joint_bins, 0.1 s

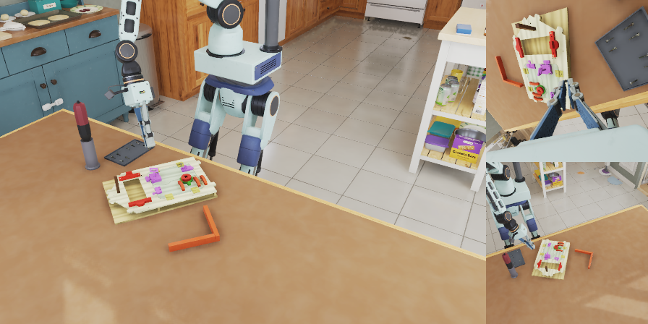R joints 28 42 23 115 26 20 -15, 518 36 99, 19 38 -91, -31 -85 -42, 6. Torso joints 381. Base. Camera 1338 923 773, -71 -46 -54, -54 84 0

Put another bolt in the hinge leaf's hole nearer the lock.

113 125 119 128 121 124 132 12 128 128 128 128
